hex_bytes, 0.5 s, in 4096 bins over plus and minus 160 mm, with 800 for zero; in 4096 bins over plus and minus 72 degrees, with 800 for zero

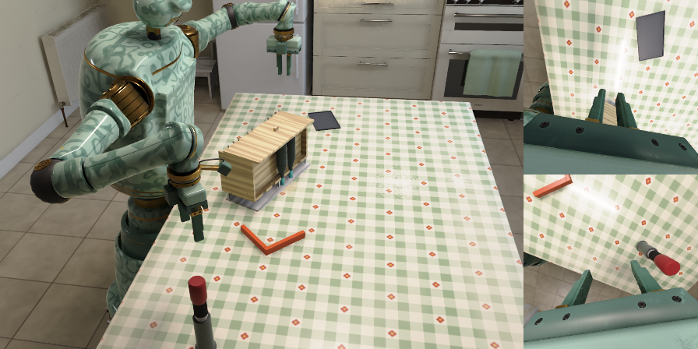R -181 720 932, 0 100 1, 47 1 -88, 70. L 52 710 1785, 0 100 0, 96 0 -28, 20. Base. Camera 1723, -2 54 84, 100 4 0

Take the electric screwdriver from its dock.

6C4C0B83F80C7FCC4A5E1800800800800800800D23800800800
